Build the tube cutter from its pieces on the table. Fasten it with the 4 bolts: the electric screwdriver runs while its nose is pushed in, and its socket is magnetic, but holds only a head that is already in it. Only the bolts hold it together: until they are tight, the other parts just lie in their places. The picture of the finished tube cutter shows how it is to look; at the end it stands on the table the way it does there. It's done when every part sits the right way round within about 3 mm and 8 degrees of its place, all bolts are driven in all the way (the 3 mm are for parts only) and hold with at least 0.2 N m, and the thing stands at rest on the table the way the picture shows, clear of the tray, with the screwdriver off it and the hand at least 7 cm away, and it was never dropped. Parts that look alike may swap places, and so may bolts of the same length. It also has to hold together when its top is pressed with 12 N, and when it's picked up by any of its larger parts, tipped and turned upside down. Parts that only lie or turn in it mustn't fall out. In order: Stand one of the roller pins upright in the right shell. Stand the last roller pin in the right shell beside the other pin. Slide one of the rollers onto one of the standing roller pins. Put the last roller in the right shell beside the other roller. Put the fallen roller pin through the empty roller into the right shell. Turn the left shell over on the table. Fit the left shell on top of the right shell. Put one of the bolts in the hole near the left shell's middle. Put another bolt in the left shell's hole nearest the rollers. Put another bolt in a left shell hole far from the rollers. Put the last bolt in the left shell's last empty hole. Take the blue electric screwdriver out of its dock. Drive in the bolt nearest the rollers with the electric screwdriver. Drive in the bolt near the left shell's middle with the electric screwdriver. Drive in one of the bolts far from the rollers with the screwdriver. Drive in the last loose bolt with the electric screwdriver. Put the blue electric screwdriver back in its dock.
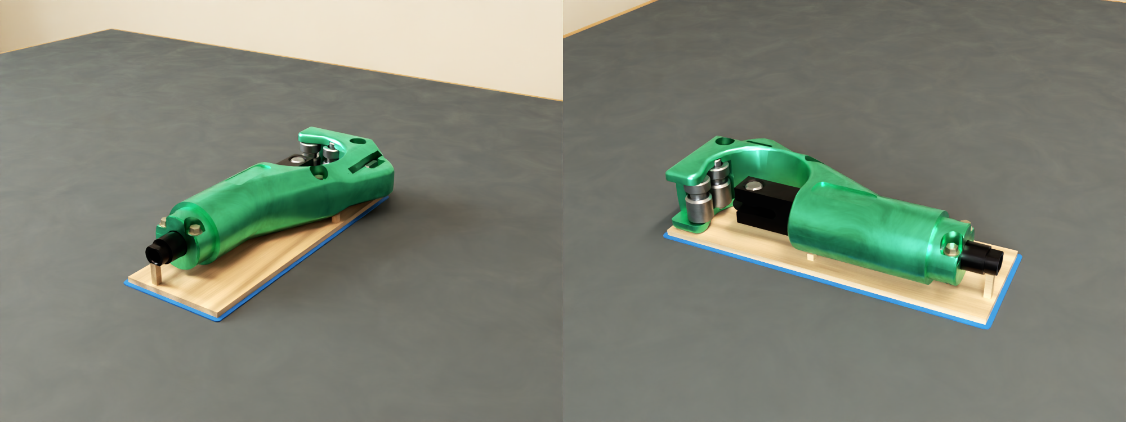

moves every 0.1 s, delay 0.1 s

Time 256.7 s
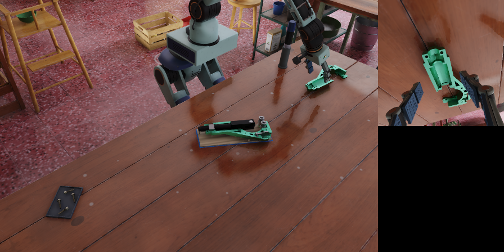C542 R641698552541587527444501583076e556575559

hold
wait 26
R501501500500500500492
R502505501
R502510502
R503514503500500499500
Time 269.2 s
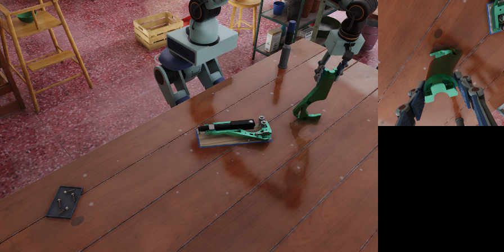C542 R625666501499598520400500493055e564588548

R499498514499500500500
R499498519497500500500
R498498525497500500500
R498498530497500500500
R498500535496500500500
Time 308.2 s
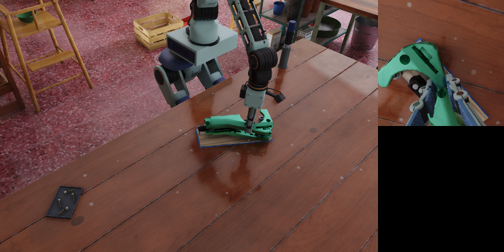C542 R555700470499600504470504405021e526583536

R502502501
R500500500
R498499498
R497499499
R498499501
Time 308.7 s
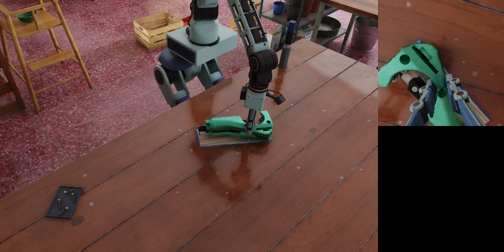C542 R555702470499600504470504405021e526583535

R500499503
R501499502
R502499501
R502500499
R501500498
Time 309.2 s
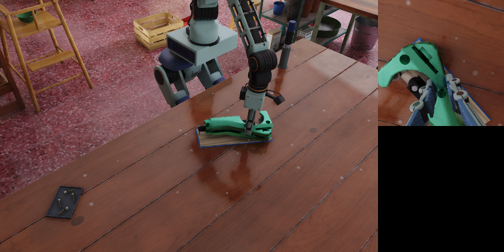C542 R555702471499600504470504405021e526583535

R499499498
R498499499
R497499501
R499500502
R500500503
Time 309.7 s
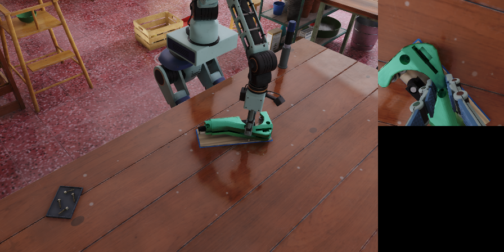C542 R555703470499600504470504405021e526584535

R502499501
R502499500
R501499498
R499500498
R498500499
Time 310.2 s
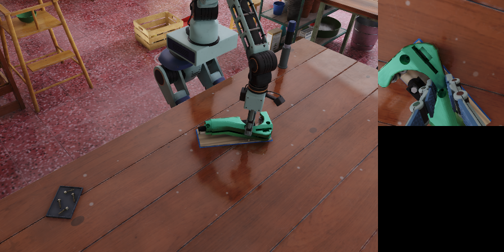C542 R555703470499600504470504405021e526584534

R498500501
R499499502
R500500502
R501500501
R502500500
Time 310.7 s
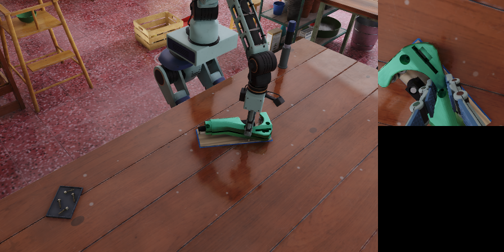C542 R555704470499600504470503405021e527584535

R501499498
R499499498
R498499499
R498499500
R499499501
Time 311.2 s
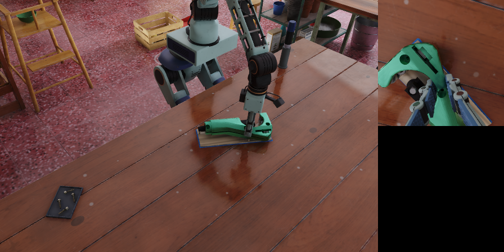C542 R555704470499600504470504405021e526584534

R500500501
hold
R500501500
hold
R500500500
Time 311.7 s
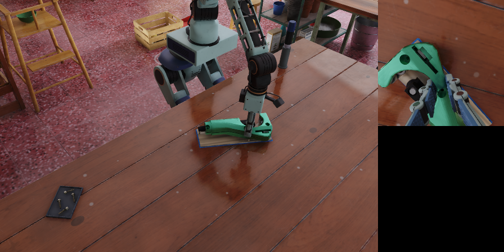C542 R555705470499600504470504405021e527584534

R500500500
R500501500
hold
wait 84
R500501500501500500515
R500502500500500500511
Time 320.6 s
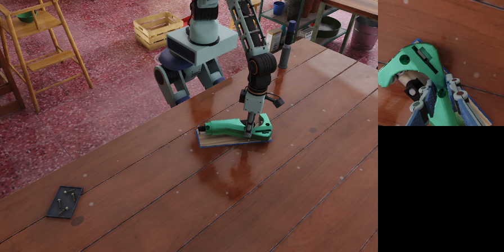C542 R555705470499600504470503405022e527585534

hold
hold
hold
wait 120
R500496500
R499491500
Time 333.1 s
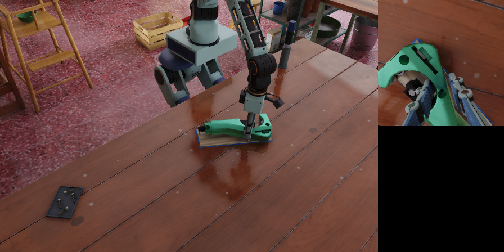C542 R555705470499600504470503405032e527585534

R500484500
R500479500
R500476500
R500476500
R500480500
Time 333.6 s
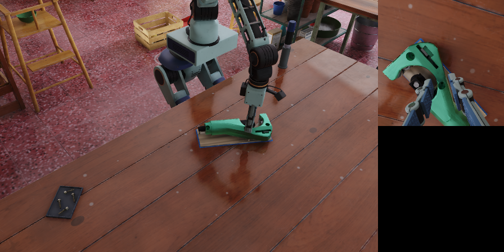C542 R555695470499600504470503405032e526580538

R500483501
R500488501
R500491500
hold
R500498500
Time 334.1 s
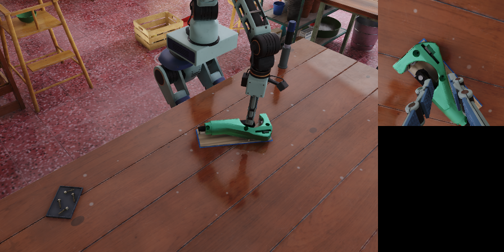C542 R555688471499600504470503405032e525578541

R500500500
hold
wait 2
B500499500
B500497500
B500494500
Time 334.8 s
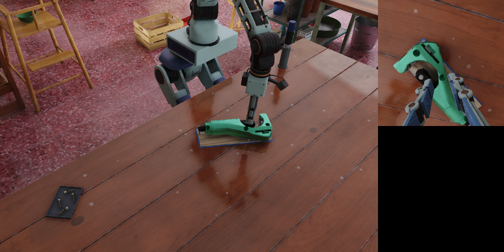C542 R554688470499600504470503405032e525578540

B500491500
B500489500
B500486500
B500483500
B500481500
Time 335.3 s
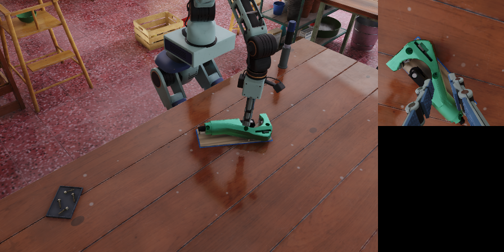C542 R550688467499600504470503405032e520578536

B500479500
B500477500
B500474500
B500472500
B500470500
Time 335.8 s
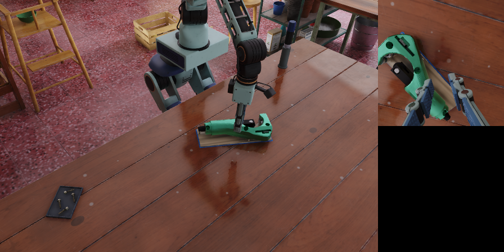C542 R542688459499600504470503405032e512578529

B500469500
B500467500
B500465500
B500464500
B500463500
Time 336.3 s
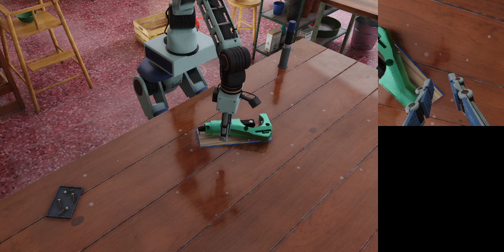C542 R528688448499600504470503405032e499578518

B500462500
B500461501
B500461501
B500460500
B500459500
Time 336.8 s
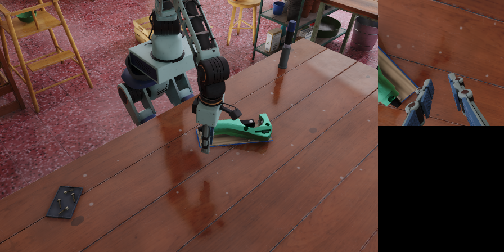C542 R511688433499600504470503405032e480578502

B500460500
B500460500
B500460500
B500462500
B500462500
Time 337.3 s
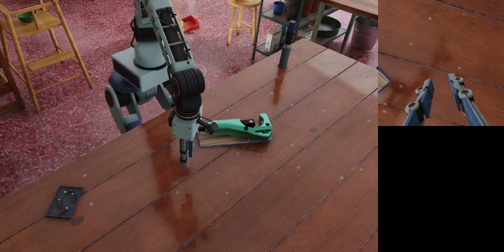C542 R496688420499600504470503405032e467578490

B500463500
B501464500
B501465500
B500466500
B499468500
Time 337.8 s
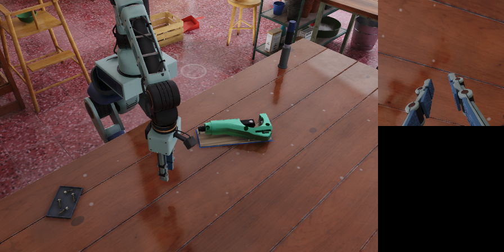C542 R482688407499600504470503405032e452578477

B500470500
B500472500
B500475500
B500476500
B500478500
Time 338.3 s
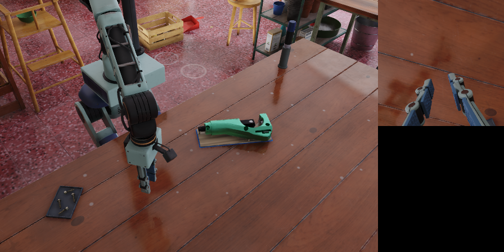C542 R469688397499600504470503405032e440578467

B500481500
B500484500
B500486500
B500488500
B500491500
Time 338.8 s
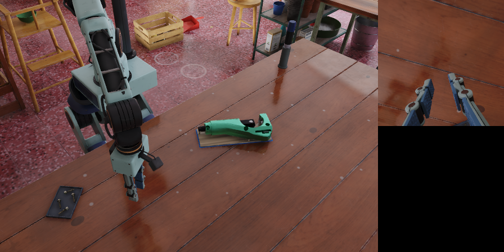C542 R462688390499600504470503405032e433578460

B500494500
hold
hold
hold
hold
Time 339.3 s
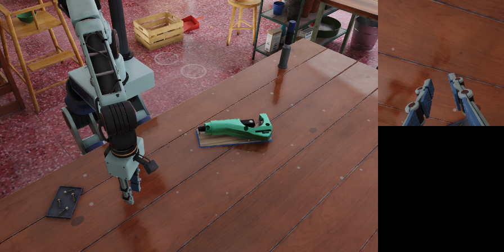C542 R460688388499600504470503405032e430578458

hold
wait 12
R496500501
R490500503500499499494
R481500504500496496500
R473500504501493493500
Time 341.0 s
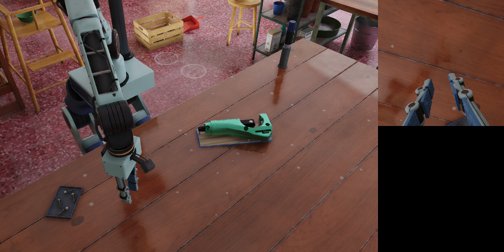C542 R457688389500600504471504404029e429577459

R465501505501491491500
R460501507502489489500
R456501509502487487500
R455501509502487486500
R457502510502487486500
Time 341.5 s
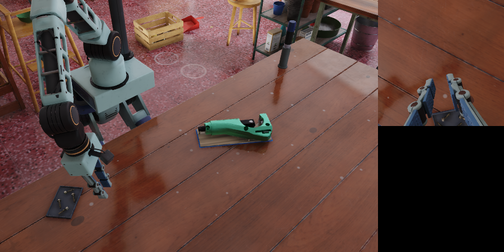C542 R434688393521597509495510401026e407575463

R458503509502486487500
R458505509502486487500
R460506508502486487500
R463506509502487487500
R465507509502487486500
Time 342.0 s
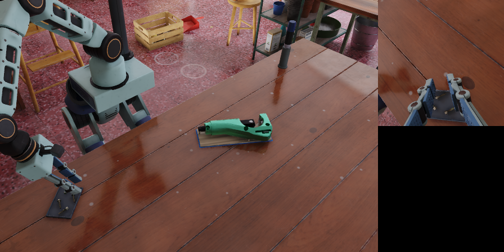C542 R413691398541589520523511403026e387584461

R468509509502486486500
R471512509502486487500
R477512508502487488500
R482512508501488489500
R488513507501490490500
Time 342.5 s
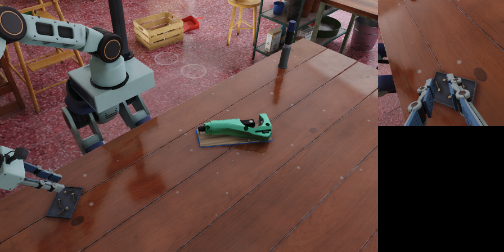C542 R399696403554578533546506411026e375598457

R493513506501491491500
R497514504501493493500
R500514504501495495500
R502513504501496497500
R502510503
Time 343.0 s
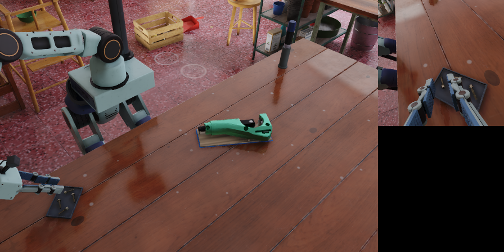C542 R397703406559569543558500419026e370613452

R502507502
hold
hold
hold
hold
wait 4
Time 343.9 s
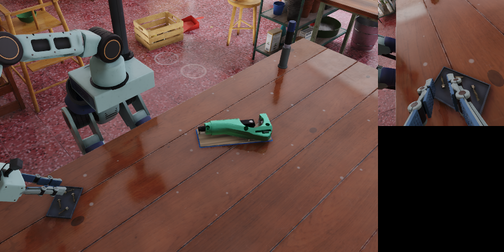C542 R397705406558569543559501419026e369614452

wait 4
R500501500500500500490
R502504501
R503508502500501499500
R504511502
R503512502
R504510503500501500500
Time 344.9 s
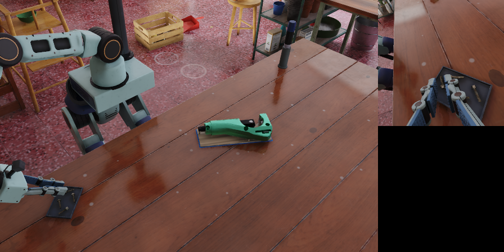C542 R399709407559568542558500419016e369615452

R504509503
R502507502
R501505501
hold
hold
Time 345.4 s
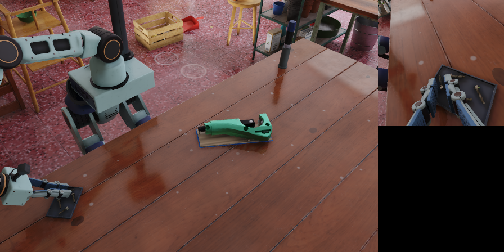C542 R400713408560568542557500418016e368616452

R500500500500500500492
R500500500500500500492
R500500500500500500492
R500500500500500500494
R500500500500500500494
R500500500500500500495
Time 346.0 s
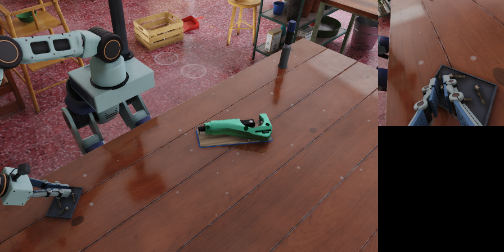C542 R400713408560568542557500418011e368616452

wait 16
R500499500
R501494500
R501486500
R504479501501503502500
R508476504503505504500
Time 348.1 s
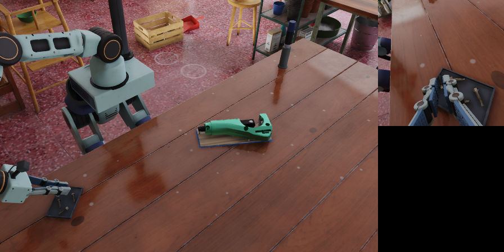C542 R401707408560569541556501417011e369612453

R517478507505508507500
R525483510506511509500
R530486512507513511500
R531488513507513511500
R535489514507513510500
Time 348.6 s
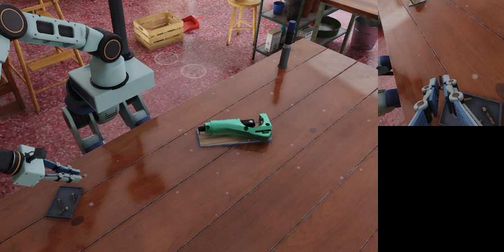C542 R414698414555575537536519409011e378593459

R538489514506513510500
R538489514507513511500
R538489514507513511500
R539490514507513510500
R540491515507513510500
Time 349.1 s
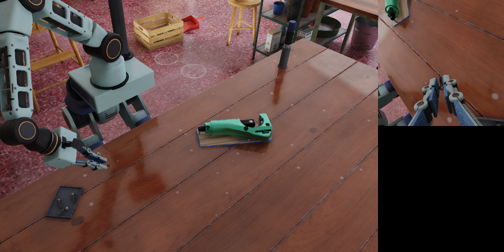C542 R435693421548581534507534406011e394578465

R541493515507513511500
R542494516507513511500
R543494517506513511500
R543494517506514511500
R543494517507514510500
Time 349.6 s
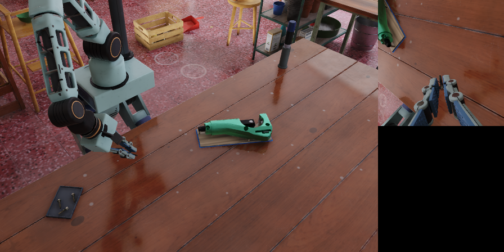C542 R457689430538586533476544413011e411570470

R543495518507513510500
R544496517507513510500
R545496517507513510500
R544496518507513510500
R544496519507514511500
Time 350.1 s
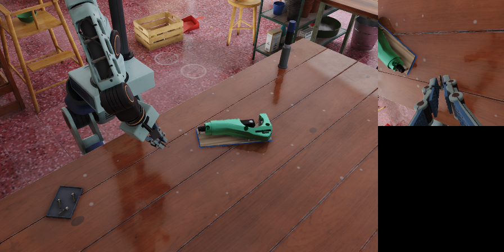C542 R479687439530589535450546427011e423568472

R544496517506514511500
R543497516507513510500
R543497516507514510500
R542498516506514510500
R542498516506513510500
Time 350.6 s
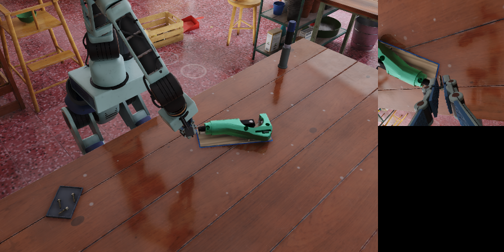C542 R505685449520589540423540451011e440570471

R543498516507513510500
R542499516507514510500e527515492
R540500517507514511500
R539501517507514510500
R539503516506513510500
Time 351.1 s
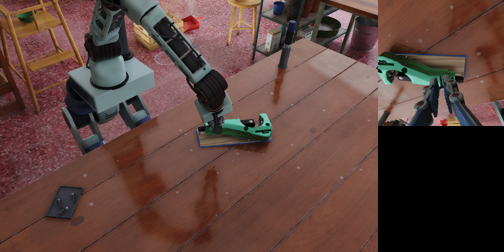C542 R527685458513587548406526477011e456578468

R538503515506513510500
R535503513506513510500
R531504511506513509500
R527505510506511508500
R522507509505510507500
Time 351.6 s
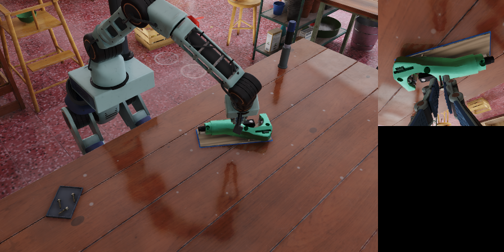C542 R545687465508583555400509501011e471590466

R519509508504509506500
R515511505503507505500
R511513503502505504500
R505512501
R502509501
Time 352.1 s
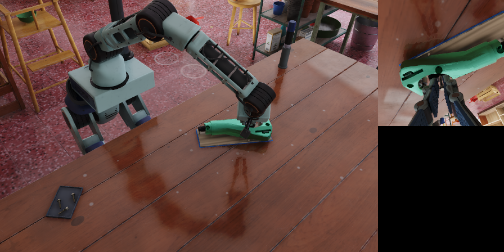C542 R552693467507581558401500512011e478598465

hold
R500501500
hold
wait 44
R500501501500500501500
R499503501501500503500
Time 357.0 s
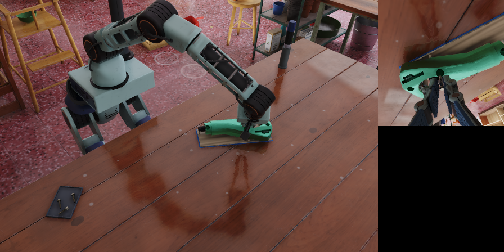C542 R552694467508581558401501512011e478598465

R499505501
R499506501
R499505501
R500505500
R500505499
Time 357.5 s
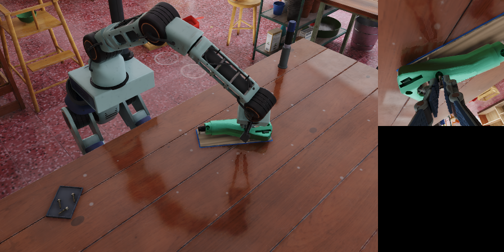C542 R552696468505581559401498512011e480600465

R500505500
R500504500
R501503500
R500502500
hold
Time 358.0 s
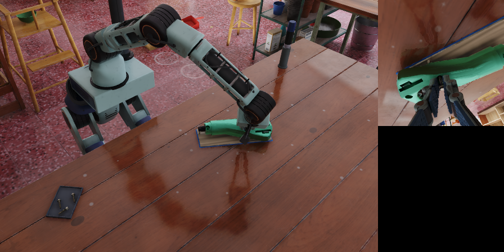C542 R552698468505581559401498512011e480601464

R500500500
R500500500
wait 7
R500500500500500501500
hold
R501500500
R501500501
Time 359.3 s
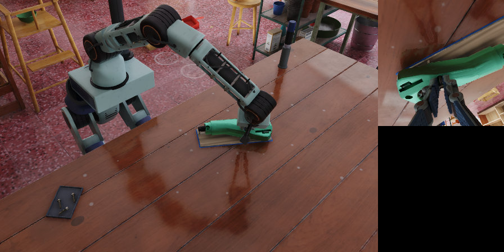C542 R552698468505581559401497512011e480602465

R500501501
hold
R499501500
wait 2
R500501499
R501502499
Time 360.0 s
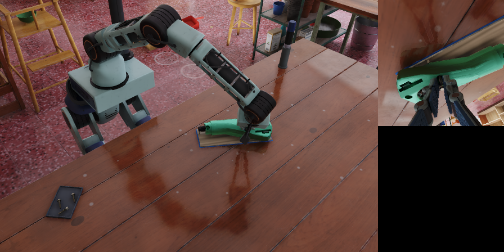C542 R552698468505581559401497512011e480602465

hold
R501502500
R500502501
hold
R500503501
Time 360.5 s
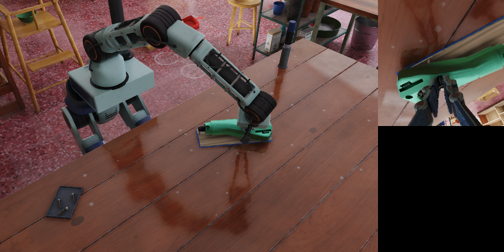C542 R552698468505581559401497512011e481602465

R500504500
R500505500
R500500500
hold
hold
hold
